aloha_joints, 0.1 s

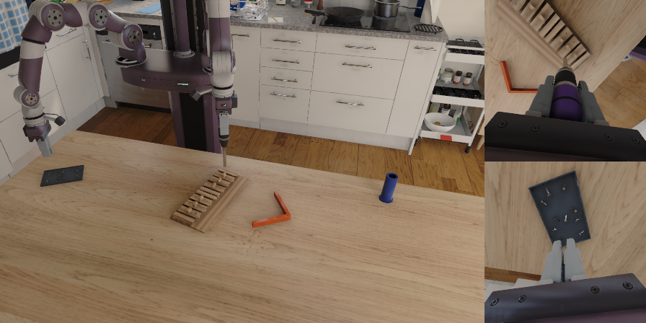R joints 24 51 16 87 4 25 41, 463 -360 110, 3 2 -100, 93 37 4, 8. L joints 19 7 36 105 0 32 91, 370 293 249, 0 0 -100, -94 -34 0, 36. Torso joints 770. Base. Camera 1397 602 876, -79 -19 -58, -23 97 0
[0.327, 0.118, 0.626, 1.841, 0.006, 0.555, 1.586, 0.38, 0.417, 0.891, 0.278, 1.523, 0.077, 0.433, 0.709, 0.09, 0.770, 0.000, 0.000, 0.000]

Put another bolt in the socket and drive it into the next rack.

[0.327, 0.116, 0.624, 1.842, 0.006, 0.557, 1.587, 0.27, 0.417, 0.922, 0.292, 1.483, 0.097, 0.420, 0.245, 0.10, 0.770, 0.000, 0.000, 0.000]
